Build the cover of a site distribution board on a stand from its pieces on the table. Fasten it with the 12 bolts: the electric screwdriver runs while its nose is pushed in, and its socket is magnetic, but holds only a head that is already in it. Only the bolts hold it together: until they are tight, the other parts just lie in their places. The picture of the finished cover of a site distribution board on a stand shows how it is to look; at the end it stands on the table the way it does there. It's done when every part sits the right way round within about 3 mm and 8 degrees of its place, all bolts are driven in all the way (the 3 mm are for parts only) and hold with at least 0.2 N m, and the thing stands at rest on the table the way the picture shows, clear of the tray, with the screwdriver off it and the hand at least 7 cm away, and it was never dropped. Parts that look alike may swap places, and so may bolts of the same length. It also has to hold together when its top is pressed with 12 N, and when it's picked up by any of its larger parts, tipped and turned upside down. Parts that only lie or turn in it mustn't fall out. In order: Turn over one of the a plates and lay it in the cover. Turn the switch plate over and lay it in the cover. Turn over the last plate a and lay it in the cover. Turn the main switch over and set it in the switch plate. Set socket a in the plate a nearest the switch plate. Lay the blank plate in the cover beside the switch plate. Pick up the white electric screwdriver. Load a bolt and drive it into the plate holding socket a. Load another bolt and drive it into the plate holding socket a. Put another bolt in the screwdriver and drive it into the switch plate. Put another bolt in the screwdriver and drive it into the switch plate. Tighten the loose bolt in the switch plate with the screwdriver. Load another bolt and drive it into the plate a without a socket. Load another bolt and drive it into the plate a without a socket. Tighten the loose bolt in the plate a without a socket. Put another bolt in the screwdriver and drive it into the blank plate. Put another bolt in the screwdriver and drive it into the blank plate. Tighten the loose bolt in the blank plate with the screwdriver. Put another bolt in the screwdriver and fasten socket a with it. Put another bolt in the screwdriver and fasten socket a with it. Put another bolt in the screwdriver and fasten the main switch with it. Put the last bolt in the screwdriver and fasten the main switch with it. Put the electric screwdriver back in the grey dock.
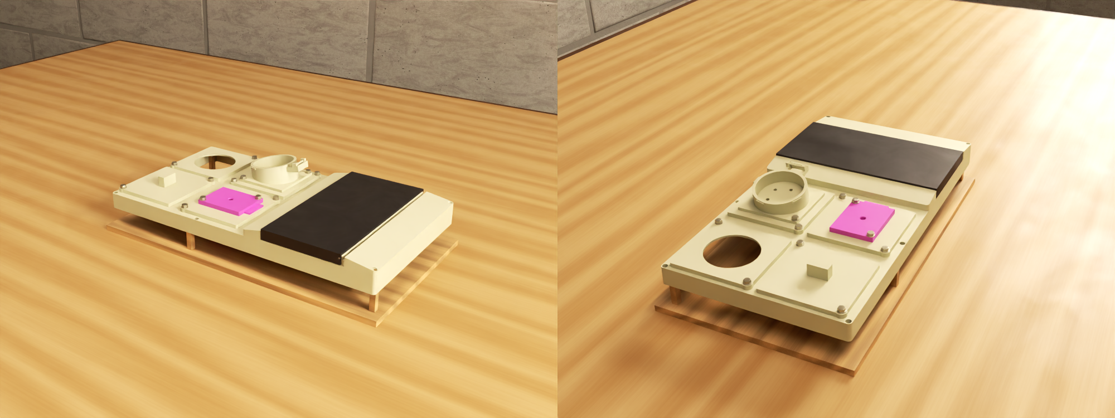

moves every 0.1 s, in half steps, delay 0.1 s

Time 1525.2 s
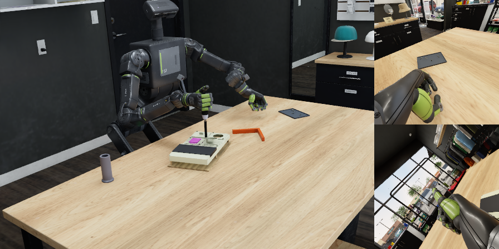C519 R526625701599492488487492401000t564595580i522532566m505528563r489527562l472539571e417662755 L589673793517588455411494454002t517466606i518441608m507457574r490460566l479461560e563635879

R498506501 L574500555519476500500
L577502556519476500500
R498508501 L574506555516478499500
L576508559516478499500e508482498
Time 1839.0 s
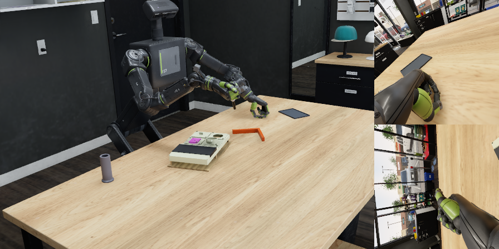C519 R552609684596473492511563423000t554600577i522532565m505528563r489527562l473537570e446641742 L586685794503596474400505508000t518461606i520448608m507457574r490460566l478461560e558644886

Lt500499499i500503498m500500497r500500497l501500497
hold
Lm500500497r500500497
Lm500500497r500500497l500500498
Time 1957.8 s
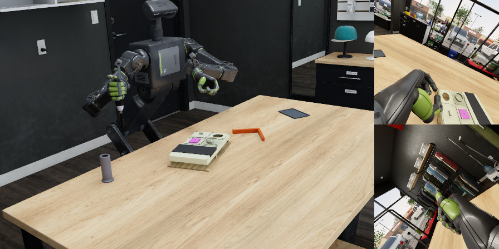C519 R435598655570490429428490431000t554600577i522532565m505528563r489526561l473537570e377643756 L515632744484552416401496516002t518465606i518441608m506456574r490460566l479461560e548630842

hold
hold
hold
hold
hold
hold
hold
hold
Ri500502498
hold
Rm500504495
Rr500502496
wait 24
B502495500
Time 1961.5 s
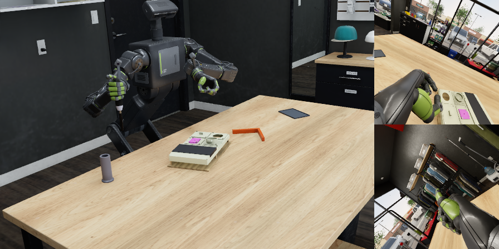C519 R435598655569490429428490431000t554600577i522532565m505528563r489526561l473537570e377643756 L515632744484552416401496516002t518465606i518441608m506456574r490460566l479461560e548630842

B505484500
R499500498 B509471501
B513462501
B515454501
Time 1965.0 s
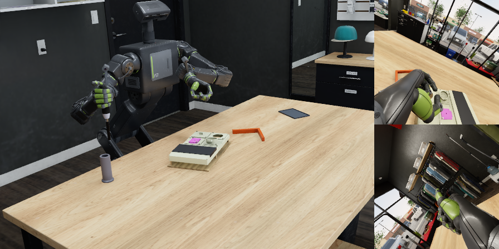C519 R427598633570490429428490431000t554600577i522532565m505528563r489526561l473537570e370644735 L507632723484551416401495516002t518465606i518441608m506456574r490460566l479461560e540630821

B492524499
B492524500
L502498503 B503491500
hold
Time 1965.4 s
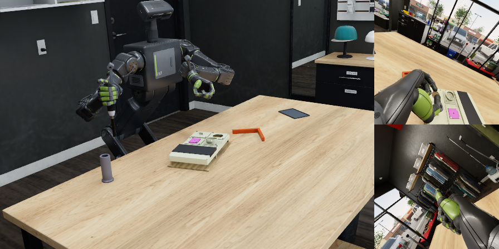C519 R431598643570490429428490431000t554600577i522532565m505528563r489526561l473537570e372644741 L511632732484551415401495516002t518465606i518441608m506456574r490460566l479461560e542630827

hold
hold
hold
hold
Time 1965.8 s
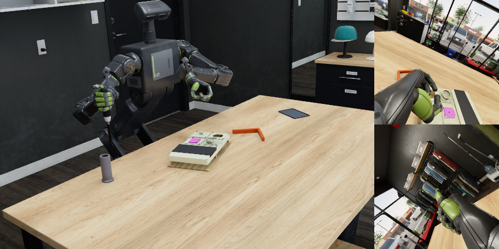C519 R427600635570490429428491431000t554600577i522532565m505528563r489526561l473537570e371644738 L507633724484552416401496516002t518465606i518441608m506456574r490460566l479461560e541630824

hold
hold
L494500494502500499500
hold
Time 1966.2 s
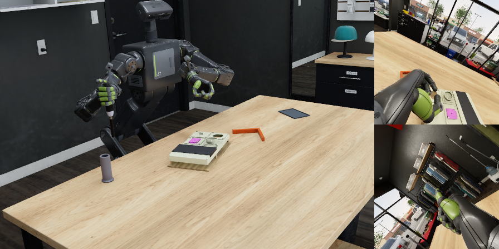C519 R428599637570490429428490431000t554600577i522532565m505528563r489526561l473537570e371644738 L508633726484551416401495516002t518465606i518441608m506456574r490460566l479461560e541630824

hold
hold
R500494504
hold
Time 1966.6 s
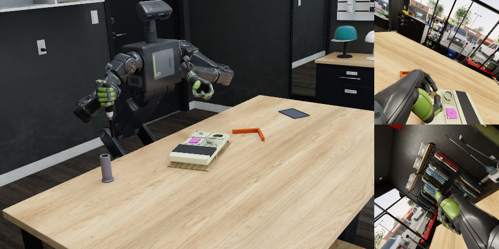C519 R428598637570490429428490431000t554600577i522532565m505528563r489526561l473537570e371644738 L508632727484552416401496516002t518465606i518441608m506456574r490460566l479461560e541630824

hold
hold
hold
hold
R501496506 B500499500
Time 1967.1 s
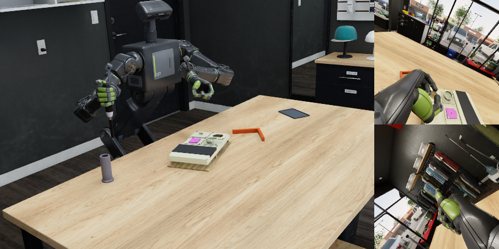C519 R428598637570490429428490431000t554600577i522532565m505528563r489526561l473537570e371643738 L508633727484552416401496516002t518465606i518441608m506456574r490460566l479461560e541630824

R502496508 B501497500
R503498512 B502495500
R506498517 B502493500
R508496521 B503491501
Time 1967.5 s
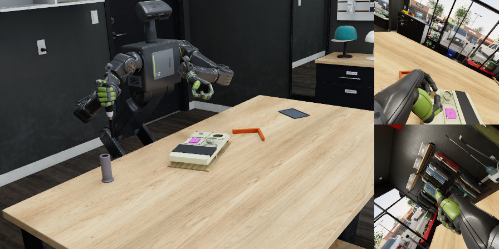C519 R428598637570490429428490431000t554600577i522532565m505528563r489526561l473537570e370645737 L508633725484552416401496516002t518465606i518441608m506456574r490460566l479461560e540630822

R508496525 B504488501
R511496529 B504487500
R512498528e497506507 B504486500
R512496530 B504486500
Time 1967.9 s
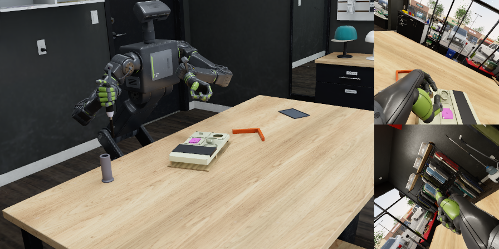C519 R429598637570490429428490431000t554600577i522532565m505528563r489526561l473537570e368647733 L505633719484552416401496516002t518465606i518441608m506456574r490460566l479461560e538630817

R513496532 B505486500
R513494532 B505486500
R513496529e497502507 B504487500
R511496526 B504488500
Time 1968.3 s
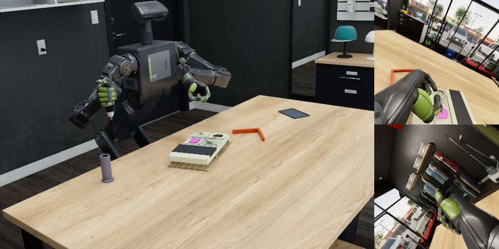C519 R429598637570490429428490431000t554600577i522532565m505528563r489526561l473537570e366648729 L503633713484552416401496516002t518465606i518441608m506456574r490460566l479461560e535630811

R507494524 B503490500
R508494521 B503491500
R505496516 B502493500
R504496510 B501496500
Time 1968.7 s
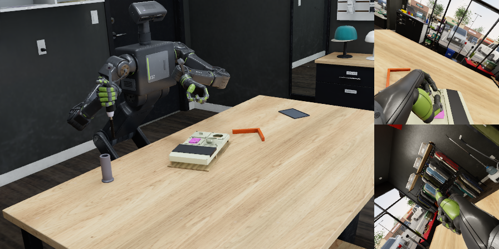C519 R429598637570490429428490431000t554600577i522532565m505528563r489526561l473537570e365649726 L502633710484552416401496516002t518465606i518441608m506456574r490460566l479461560e534630807

R501496506
hold
hold
hold
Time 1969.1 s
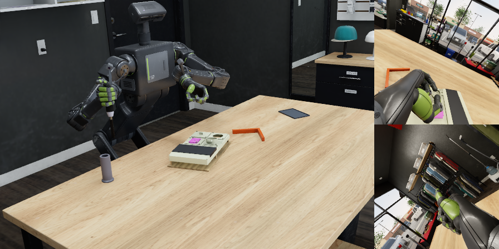C519 R429598637570490429428490431000t554600577i522532565m505528563r489526561l473537570e365650726 L502633710484552416401496516002t518465606i518441608m506456574r490460566l479461560e534630807

hold
hold
hold
hold
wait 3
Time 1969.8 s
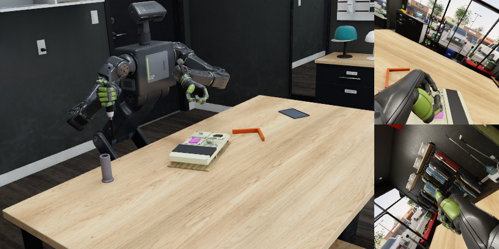C519 R429598637570490429428490431000t554600577i522532565m505528563r489526561l473537570e365650726 L501633709484552416401496516002t518465606i518441608m506456574r490460566l479461560e534630807

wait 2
Ri500502500m500502501r500502501l500501499
Ri500502499m500502500r500502500
hold
Ri500502496m500504493r500502494l500499497
Rr500502493
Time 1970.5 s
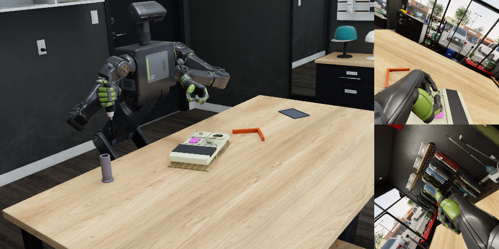C519 R429598637570490429428490431000t554600577i522532566m505528565r489527563l473538571e365650726 L501633709484552416401496516002t518465606i518441608m506456574r490460566l479461560e534630807

hold
Ri500503497m500505494
hold
hold
hold
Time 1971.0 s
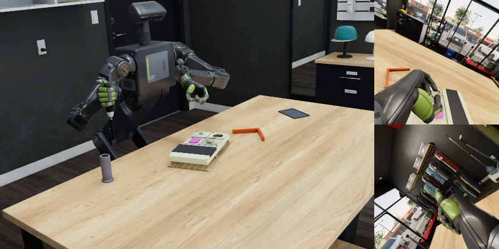C519 R429598637570490429428490431000t554600577i522532565m505528563r489526561l473536570e365650726 L501633709484552416401496516002t518465606i518441608m506456574r490460566l479461560e534630807

R498498501
R496498493
R490502480
R485504467
R479512454e499494494
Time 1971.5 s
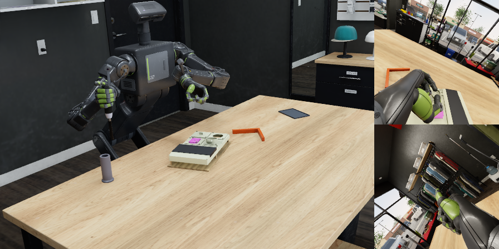C519 R427600632570490429428490431000t554600577i522532565m505528563r489526561l473536570e365649725 L501633709484552416401496516002t518465606i518441608m506456574r490460566l479461560e534630807

R474520446
R475522447e503494493
R483516461
R492510479
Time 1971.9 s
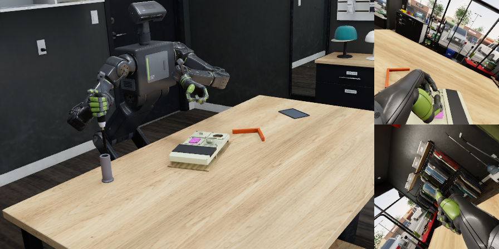C519 R422604621570490429428490431000t554600577i522532565m505528563r489526561l473536570e366649724 L501632709484552416401496516002t518465606i518441608m506456574r490460566l479461560e534630807

R496506493502500499500
R498502501
R499498503
hold
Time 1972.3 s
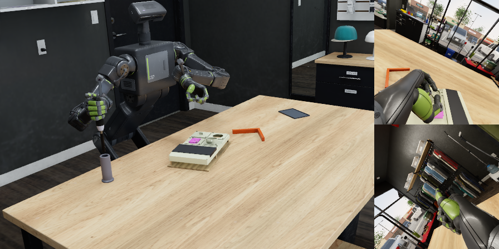C519 R422606620570489429428491431000t554600577i522532565m505528563r489526561l473536570e367649724 L501633709484552416401496516002t518465606i518441608m506456574r490460566l479461560e534630807

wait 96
R502498503
R504500502
R504502502498500501500
R504504502e504506502
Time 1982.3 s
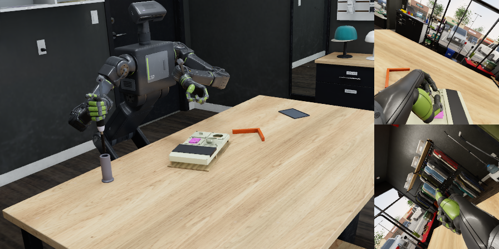C519 R422607619570489429428491431000t554600577i522532565m505528563r489526561l473536570e367650724 L501633709484552416401496516002t518465606i518441608m506456574r490460566l479461560e534630807

R502506503
R499506503
R498506501
R501506502e502506503
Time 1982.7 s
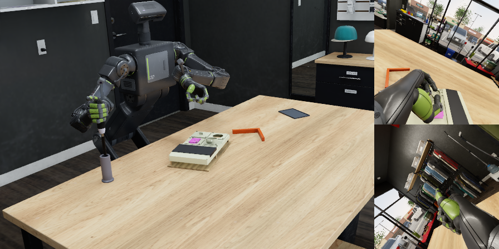C519 R422609619570489429428490431000t554600577i522532565m505528563r489526561l473536570e368652725 L501633709484552416401496516002t518465606i518441608m506456574r490460566l479461560e534630807

R502506503e502506503
R500506504e500504504
R499506503e500504504
R499508503e502504503
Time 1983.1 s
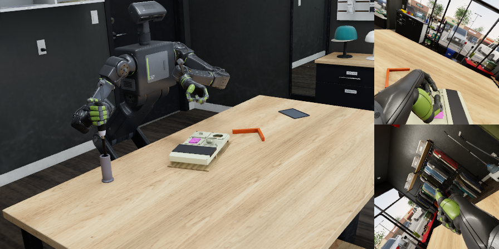C519 R423611619570489429428490431000t554600577i522532565m505528563r489526561l473536570e369653726 L501633709484552416401496516002t518465606i518441608m506456574r490460566l479461560e534630807

R501508502e502504503
R502506503e502504503
R502506503e502504503
R500508504e500504504
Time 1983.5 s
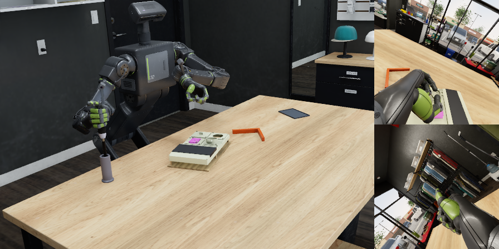C519 R423613619570489429428490431000t554600577i522532565m505528563r489526561l473536570e370654727 L501633709484552416401496516002t518465606i518441608m506456574r490460566l479461560e534630807

R499506503
R499506503
R499506503e502504503
R499508503e502506503
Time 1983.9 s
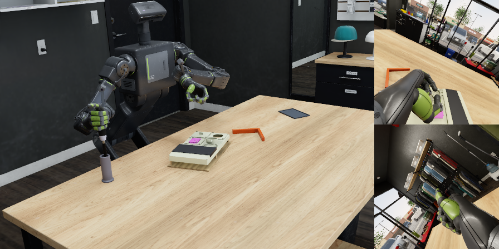C519 R423616619570489429428490431000t554600577i522532565m505528563r489526561l473536570e371656728 L501633709484552416401496516002t518465606i518441608m506456574r490460566l479461560e534630807

R499506503e502504503
R500506504e502504503
R500506504e502504503
R499508503e502504503
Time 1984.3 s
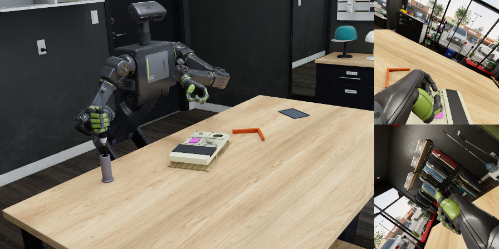C519 R423619619570489429428490431000t554600577i522532565m505528563r489526561l473536570e372658729 L501633709484552416401496516002t518465606i518441608m506456574r490460566l479461560e534630807

R499508503e503504505
R500508504e503504505
R499508503e502504503
R501508502e502504503
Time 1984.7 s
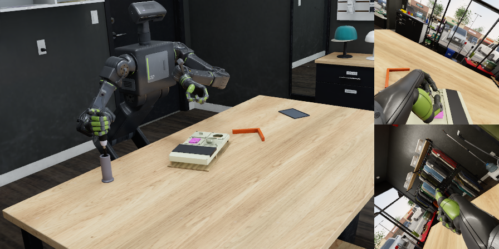C519 R423621619570489429428490431000t554600577i522532565m505528563r489526561l473536570e373659730 L501633709484552416401496516002t518465606i518441608m506456574r490460566l479461560e534630807

R499508503e502504503
R499508503e500504504
R499506503e500504504
R500506504e502504503
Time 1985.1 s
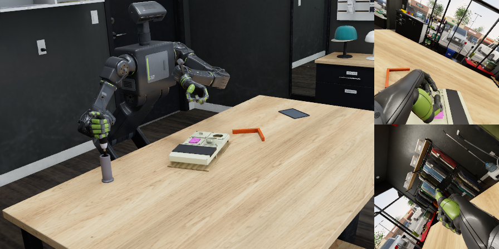C519 R423624619570489429428490431000t554600577i522532565m505528563r489526561l473536570e374660731 L501633709484552416401496516002t518465606i518441608m506456574r490460566l479461560e534630807

R500506504e502504503
R500506504e502504503
R500506504e502502503
R499506503e502502503
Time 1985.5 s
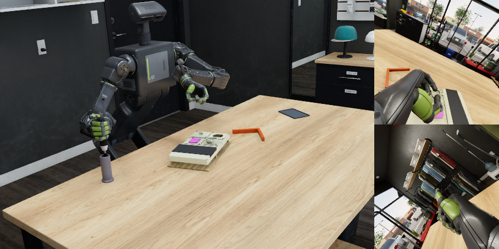C519 R423626619570489429428490431000t554600577i522532565m505528563r489526561l473536570e375662733 L501633709484552416401496516002t518465606i518441608m506456574r490460566l479461560e534630807

R499506503e504504502
R498506501e504504502
R498508501e502502503
R499508503e502502503
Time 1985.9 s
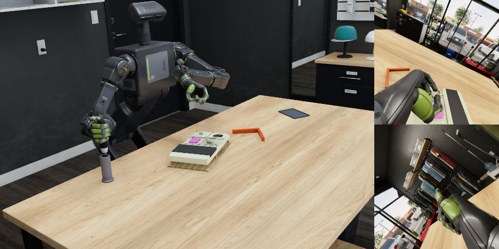C519 R423629619570489429428490431000t554600577i522532565m505528563r489526561l473536570e377663734 L501633709484552416401496516002t518465606i518441608m506456574r490460566l479461560e534630807

R500508504e505504504
R501506502e505504504
R501506502e504504502
R502508503e505504504
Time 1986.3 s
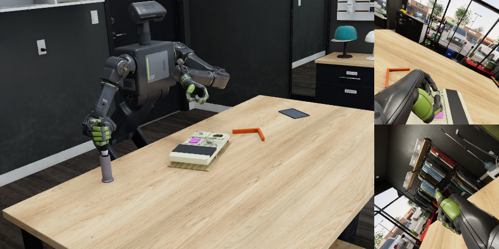C519 R423631619570489429428490431000t554600577i522532565m505528563r489526561l473536570e378665735 L501633709484552416401496516002t518465606i518441608m506456574r490460566l479461560e534630807

R500508504e503504505
R500506504e502504503
R500506504e504504502
R502506503e504504502
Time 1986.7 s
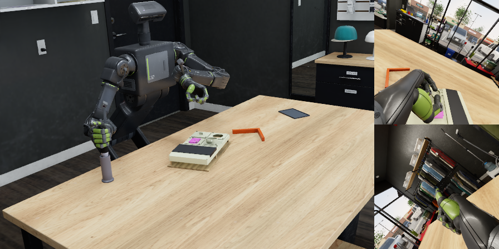C519 R423633619570489429429490431000t554600577i522532565m505528563r489526561l473536570e379666736 L501633709484552416401496516002t518465606i518441608m506456574r490460566l479461560e534630807

Re504502502
Re503500501
Re503500501
Re502502499
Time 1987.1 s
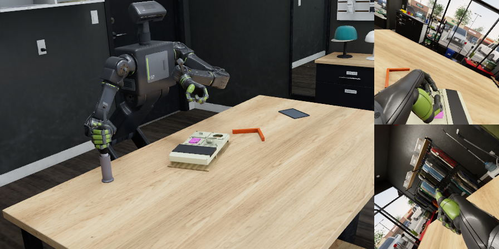C519 R423634619570489430429489431000t554600577i522532565m505528563r489526561l473536570e380666736 L501633709484552416401496516002t518465606i518441608m506456574r490460566l479461560e534630807

R502498503501502497500e500502500
hold
hold
hold
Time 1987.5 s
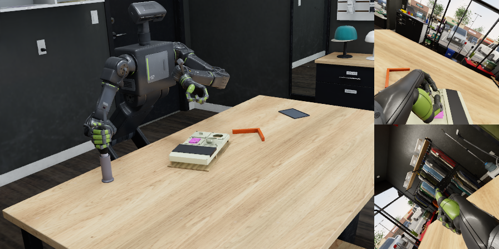C519 R423634619570489429429489431000t554600577i522532565m505528563r489526561l473536570e379666736 L501633709484552416401496516002t518465606i518441608m506456574r490460566l479461560e534630807

hold
Ri500501495m500502494r500501496
R502500503t501500501i500503500m500503500r500503501l500502500
Rt504499501i499512516m500514519r500513518l499507506
Rt506498502i500525527m500528532r499526529l498516511
Rt507497501i501530524m500535530r498532528
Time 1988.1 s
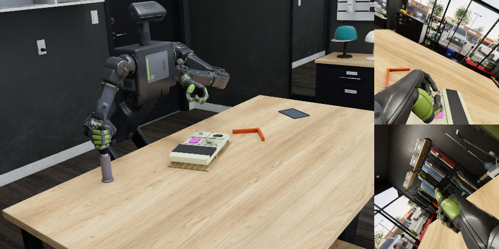C519 R423634619570489429428489431000t557599578i521538575m505534575r489532572l472542575e379666736 L501633710484552416401496516002t518465606i518441608m506456574r490460566l479461560e534630807

Rt506497501i501526516m500530519r498527518l499510505
Ri500513506m500514508r499513506l499506502
R502498503499500498500i500503502
Rm500499500r500499500
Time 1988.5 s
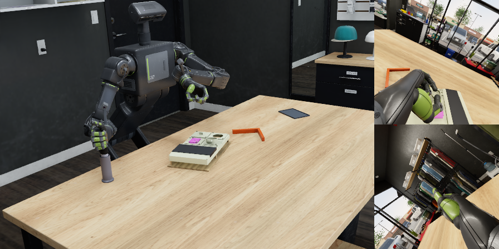C519 R423634620570489429428490431000t564596580i522566596m505567601r487562595l470555582e380666736 L501633710484552416401496516002t518465606i518441608m506456574r490460566l479461560e534630807

hold
Ri500499500
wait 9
Ri500503504m500501501
Rt502498502i502521517m500512512r500504505l500500502
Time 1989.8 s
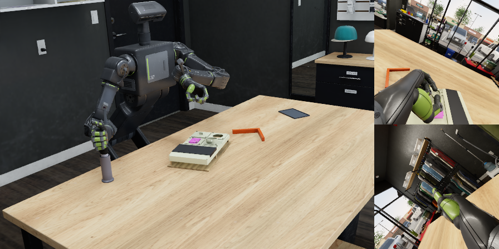C519 R423634620570489429428490431000t564596580i523565597m505566600r487561596l470556582e380666736 L501633710484552416401496516002t518465606i518441608m506456574r490460566l479461560e534630807

Rt504495504i506553517m500542522r499524519l498509512
Rt504494505i511572495m500574507r494559517l492534519
Rt503494504i509556481m501570489r491571499l485554508
Rt502496503m501545477r492558479l484554488
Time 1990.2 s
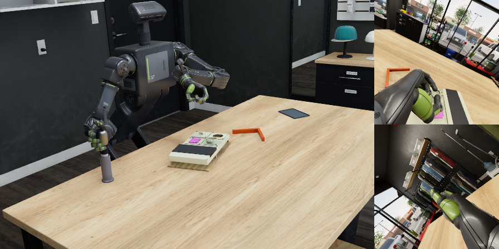C519 R423634620570489429428490431033t568590585i532638603m505638615r482618615l462590602e380666736 L501633710484552416401496516002t518465606i518441608m506456574r490460566l479461560e534630807

Ri502509490m500518484r496527481l490531484
Rm500507491r498511488l495514487
Rm500503496l498505494
hold
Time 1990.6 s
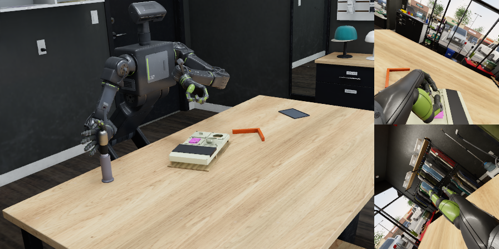C519 R423634620570489429428490431049t569588586i534647593m506656598r477647594l451623583e380666736 L501633710484552416401496516002t518465606i518441608m506456574r490460566l479461560e534630807

R498496501
R495494503
R487494506
R477492509
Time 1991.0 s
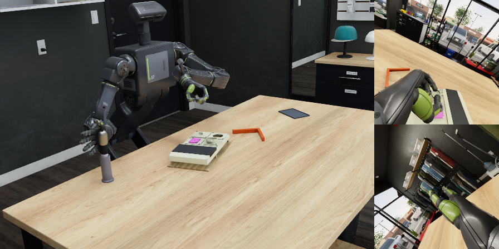C519 R422634620570489429428490431049t569588586i534647593m506657597r477648594l451624582e379666737 L501633709484552416401496516002t518465606i518441608m506456574r490460566l479461560e534630807

R463492513
R452492518
R441492522e450484526
R435492524
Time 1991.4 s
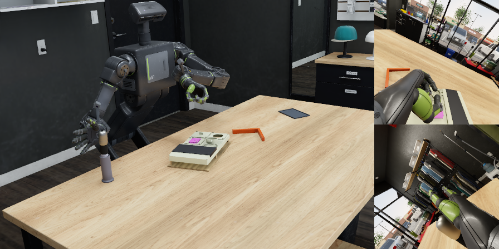C519 R412633623570489429428490431049t569588586i534647593m506657597r477648594l451624582e370664741 L501633709484552416401496516002t518465606i518441608m506456574r490460566l479461560e534630807

R436492523e462488530
R445492522
R459496518
R476498510
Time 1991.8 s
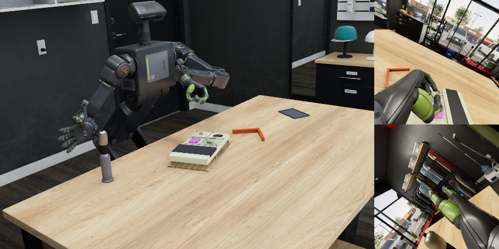C519 R399632627570489429428490431049t569588586i534647593m506657597r477648593l451624582e363661747 L501632710484552416401496516002t518465606i518441608m506456574r490460566l479461560e534630807

R489498505
hold
hold
R501496502
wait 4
